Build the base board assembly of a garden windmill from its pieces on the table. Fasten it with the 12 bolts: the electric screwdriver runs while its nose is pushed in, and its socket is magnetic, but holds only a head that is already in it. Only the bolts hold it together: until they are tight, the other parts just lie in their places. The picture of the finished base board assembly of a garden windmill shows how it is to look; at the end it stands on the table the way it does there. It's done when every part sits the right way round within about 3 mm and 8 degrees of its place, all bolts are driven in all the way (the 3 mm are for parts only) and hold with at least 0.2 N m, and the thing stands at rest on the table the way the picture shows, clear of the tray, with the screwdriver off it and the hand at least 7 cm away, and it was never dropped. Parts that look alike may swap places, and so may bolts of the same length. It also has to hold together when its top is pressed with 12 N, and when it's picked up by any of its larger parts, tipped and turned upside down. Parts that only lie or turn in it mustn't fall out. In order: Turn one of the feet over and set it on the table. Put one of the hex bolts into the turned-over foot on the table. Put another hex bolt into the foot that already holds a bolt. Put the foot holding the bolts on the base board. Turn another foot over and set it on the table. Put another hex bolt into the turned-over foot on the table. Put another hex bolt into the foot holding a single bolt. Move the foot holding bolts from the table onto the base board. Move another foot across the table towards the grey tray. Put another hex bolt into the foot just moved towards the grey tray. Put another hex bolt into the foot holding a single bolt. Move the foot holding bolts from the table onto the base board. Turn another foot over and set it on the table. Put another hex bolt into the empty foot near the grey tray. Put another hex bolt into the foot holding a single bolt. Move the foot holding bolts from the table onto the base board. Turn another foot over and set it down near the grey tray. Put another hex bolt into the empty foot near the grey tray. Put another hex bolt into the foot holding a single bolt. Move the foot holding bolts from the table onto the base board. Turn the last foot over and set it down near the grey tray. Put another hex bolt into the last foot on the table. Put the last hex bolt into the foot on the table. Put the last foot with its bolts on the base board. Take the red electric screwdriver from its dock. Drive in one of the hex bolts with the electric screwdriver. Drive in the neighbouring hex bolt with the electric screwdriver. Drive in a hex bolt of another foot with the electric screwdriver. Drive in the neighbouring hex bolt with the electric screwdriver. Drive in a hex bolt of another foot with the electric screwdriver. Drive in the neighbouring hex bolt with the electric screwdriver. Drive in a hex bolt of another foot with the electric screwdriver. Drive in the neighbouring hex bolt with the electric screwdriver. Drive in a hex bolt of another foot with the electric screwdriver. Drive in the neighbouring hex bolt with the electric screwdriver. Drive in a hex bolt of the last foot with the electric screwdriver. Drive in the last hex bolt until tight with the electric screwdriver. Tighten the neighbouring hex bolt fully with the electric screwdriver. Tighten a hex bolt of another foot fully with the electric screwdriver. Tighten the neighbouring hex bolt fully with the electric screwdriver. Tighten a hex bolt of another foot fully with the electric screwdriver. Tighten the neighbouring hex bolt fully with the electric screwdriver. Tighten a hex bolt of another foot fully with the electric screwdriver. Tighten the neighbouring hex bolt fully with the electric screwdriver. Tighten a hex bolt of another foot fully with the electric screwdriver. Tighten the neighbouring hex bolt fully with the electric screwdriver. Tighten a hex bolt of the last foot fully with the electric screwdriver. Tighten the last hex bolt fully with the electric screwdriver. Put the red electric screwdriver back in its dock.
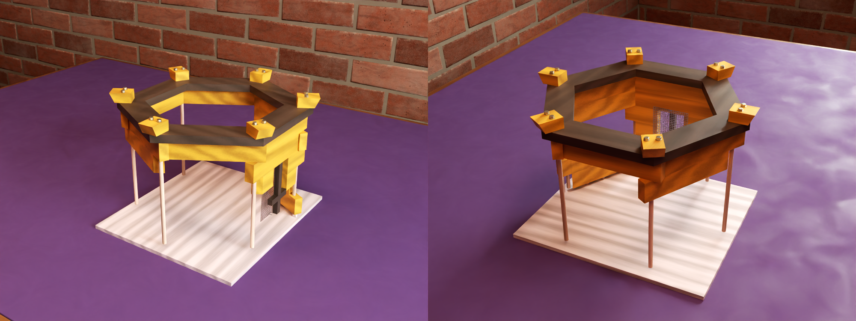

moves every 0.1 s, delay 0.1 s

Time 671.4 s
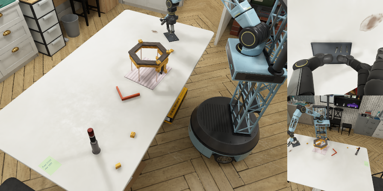C547 R562773702499600504475496597009t500482658i530625657m500514660r470624657e608619636

R494510502501503501500
R493513502502504501500
R495512502502504501500
R496511501501504500500
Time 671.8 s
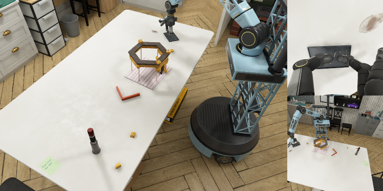C547 R559777703499600505479495598009t500482658i530625657m500514660r470624657e606622637

R498509501501503500500
R499507500501502500500
R500505500
R500504500
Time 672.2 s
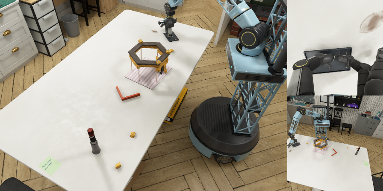C547 R558781703499600506483494598009t500482658i530625657m500514660r470624657e603625637

R500503500501501500500
R500503500
hold
R501501500
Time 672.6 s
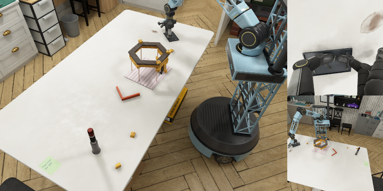C547 R558782703499600507484493598009t500482658i530625657m500514660r470624657e602625637

R501500499
R500500497
hold
R500501498
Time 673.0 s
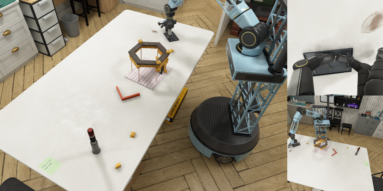C547 R558783703499600507484493598009t500482658i530625657m500514660r470624657e602625636

hold
R500500499
hold
hold
